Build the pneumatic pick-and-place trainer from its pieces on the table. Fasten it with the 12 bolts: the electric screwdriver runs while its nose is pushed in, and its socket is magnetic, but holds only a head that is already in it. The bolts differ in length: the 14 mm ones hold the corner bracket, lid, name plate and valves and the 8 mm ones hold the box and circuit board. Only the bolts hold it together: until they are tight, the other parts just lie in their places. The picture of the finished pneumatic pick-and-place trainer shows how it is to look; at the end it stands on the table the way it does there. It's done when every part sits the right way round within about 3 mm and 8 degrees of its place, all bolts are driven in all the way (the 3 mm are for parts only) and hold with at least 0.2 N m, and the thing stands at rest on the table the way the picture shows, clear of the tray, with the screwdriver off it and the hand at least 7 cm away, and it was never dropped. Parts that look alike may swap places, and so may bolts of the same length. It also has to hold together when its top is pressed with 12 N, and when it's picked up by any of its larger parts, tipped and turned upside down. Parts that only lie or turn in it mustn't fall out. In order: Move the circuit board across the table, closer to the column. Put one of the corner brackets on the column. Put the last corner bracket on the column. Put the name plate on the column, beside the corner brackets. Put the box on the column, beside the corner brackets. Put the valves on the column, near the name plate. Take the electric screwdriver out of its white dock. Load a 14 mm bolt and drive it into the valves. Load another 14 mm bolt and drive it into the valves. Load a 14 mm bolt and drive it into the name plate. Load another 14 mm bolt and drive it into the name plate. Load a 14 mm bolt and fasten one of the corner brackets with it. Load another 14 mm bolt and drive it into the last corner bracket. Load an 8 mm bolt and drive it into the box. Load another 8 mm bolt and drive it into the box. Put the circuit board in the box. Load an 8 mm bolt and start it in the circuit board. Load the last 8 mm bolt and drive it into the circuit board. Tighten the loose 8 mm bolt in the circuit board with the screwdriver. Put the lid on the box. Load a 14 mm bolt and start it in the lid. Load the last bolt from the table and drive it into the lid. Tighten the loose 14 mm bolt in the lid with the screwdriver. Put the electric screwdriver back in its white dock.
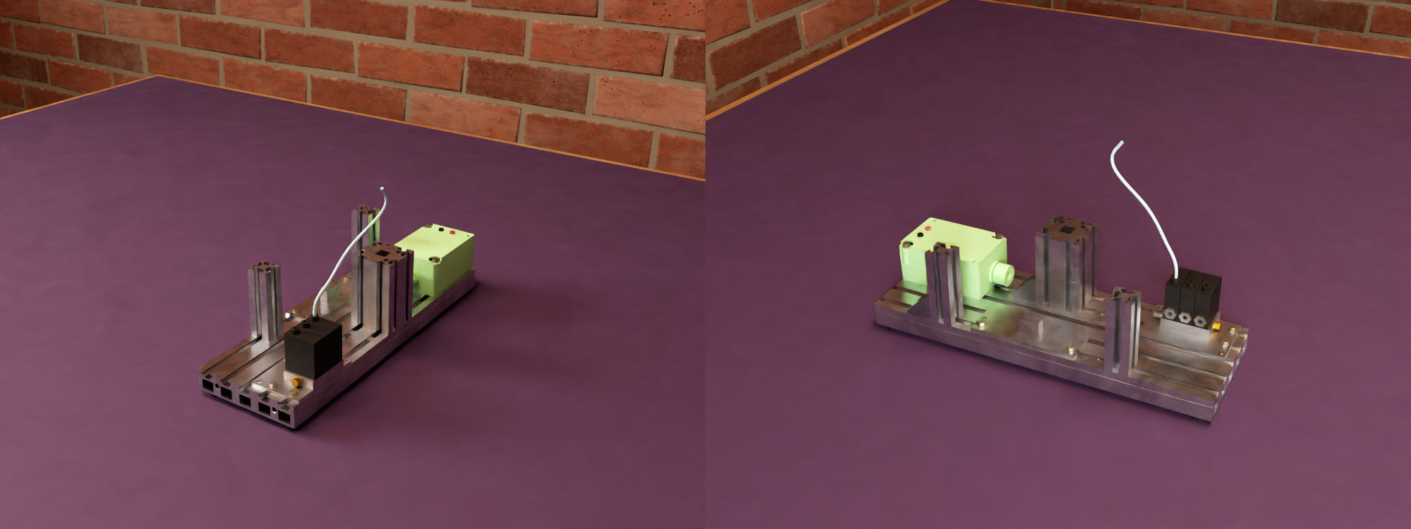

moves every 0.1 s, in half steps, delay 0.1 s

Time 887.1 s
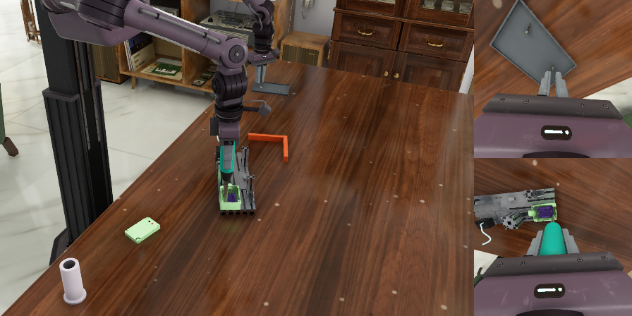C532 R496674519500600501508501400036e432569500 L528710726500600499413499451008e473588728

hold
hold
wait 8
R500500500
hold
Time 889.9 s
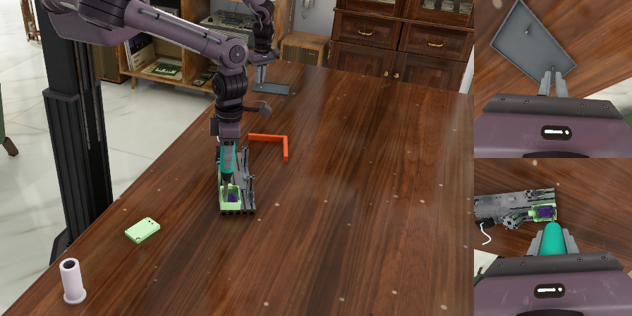C532 R497674519500600501508501400036e432570500 L528710726500600499413499451008e473588728

R499498496
hold
R499498496
R499498496
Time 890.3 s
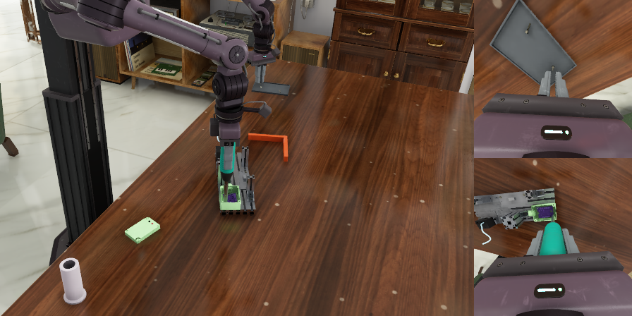C532 R497674518500600502508502400036e432570500 L528710726500600499413499450008e473588728

R500498497
hold
hold
R499498498
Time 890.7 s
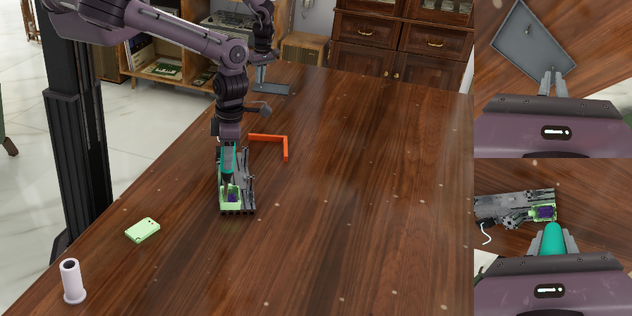C532 R497674518500600502508502400036e432570500 L528710726500600499413499451008e473588728

R498498501
hold
R498498501
R496498501
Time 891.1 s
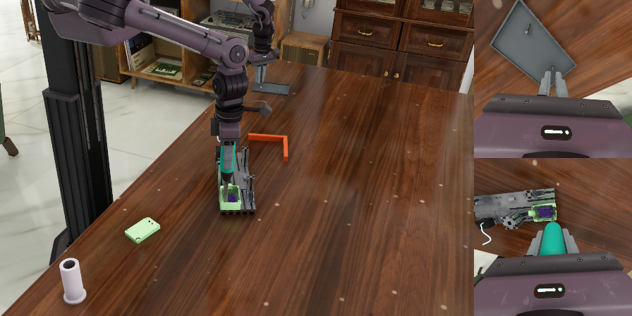C532 R497674519500600501508501400036e433570500 L528710726500600499413499451008e473588728

hold
R494500500
hold
hold
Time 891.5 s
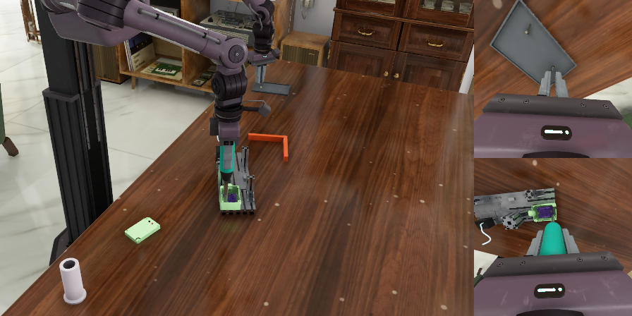C532 R496674519501600500508500400036e432569500 L528710726500600499413499451008e473588728

hold
hold
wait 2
R499500498
hold
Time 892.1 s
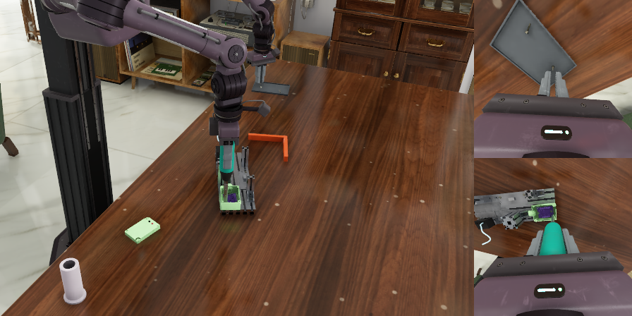C532 R496674519501600500508500400036e432569500 L528710726500600499413499451008e473588728

R500500497
hold
hold
hold
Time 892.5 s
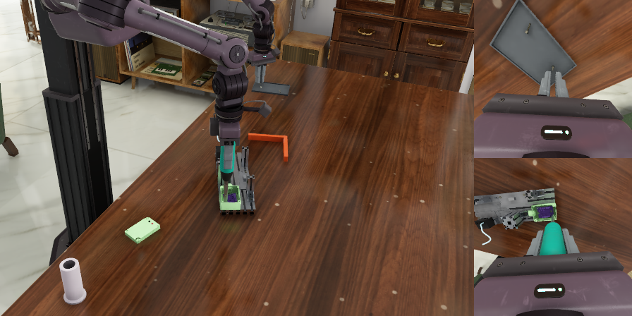C532 R497674519500600501508501400036e432570500 L528710726500600499413499451008e473588728

hold
hold
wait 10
R498498501
hold
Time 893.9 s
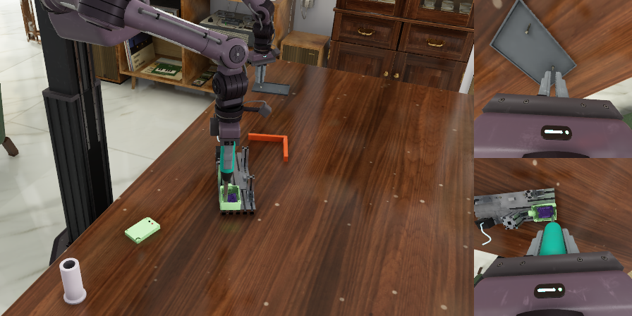C532 R497674519500600501508501400036e432570500 L528710726500600499413499451008e473588728

R498500501
R498500501
R497500503
hold
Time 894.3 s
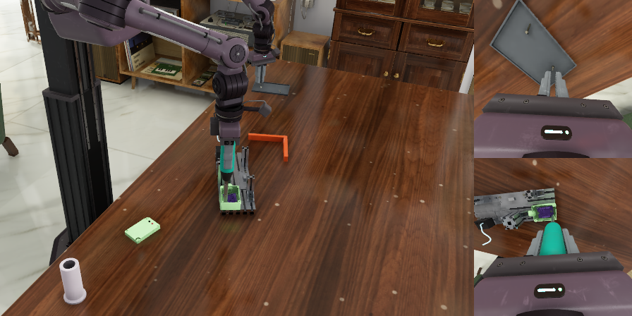C532 R497674519500600500508500400036e433570501 L528710726500600499413499451008e473588728

hold
R497500500
hold
R496500498
R497500497
hold
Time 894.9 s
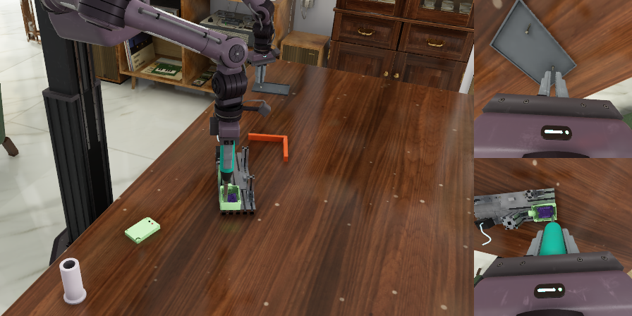C532 R496674519500600500508500400036e432569500 L528710726500600499413499451008e473588728

R500500497
R500500497
R502500496
hold
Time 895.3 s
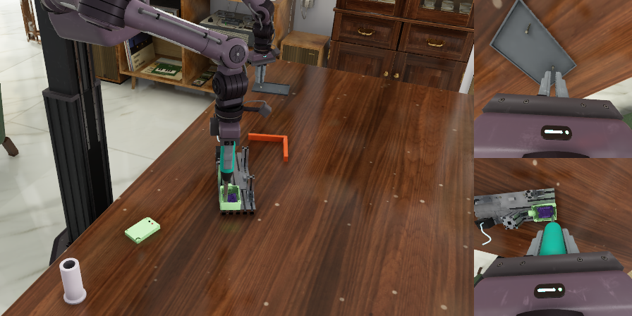C532 R497674519500600501508501400036e433570500 L528710726500600499413499451008e473588728

hold
R500500497
R503500497
hold
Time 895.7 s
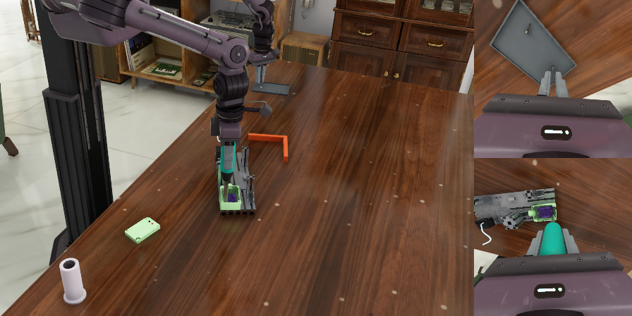C532 R497674519499600501508501400036e433570501 L528710726500600499413499450008e473588728

hold
R502498499
hold
R499498498
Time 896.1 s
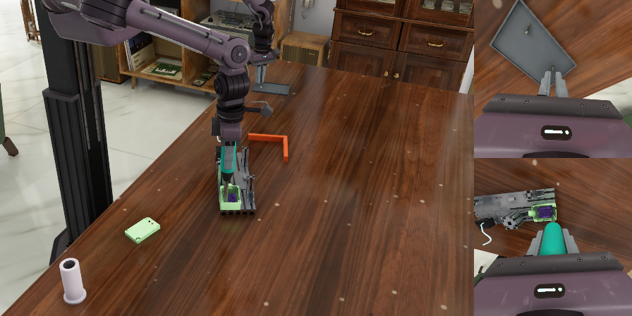C532 R497674519499600501508501400036e433570501 L528710726500600499413499451008e473588728

hold
R497498500
R497500500
R496500498
